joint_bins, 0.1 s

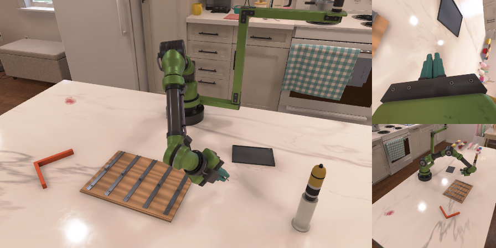R joints -12 54 9 76 2 97 -69, 376 253 52, -57 46 -68, -45 52 73, 6. Camera 988 351 632, -79 -28 -54, -33 95 -1

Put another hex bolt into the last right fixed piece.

132 130 123 128 137 131 144 0
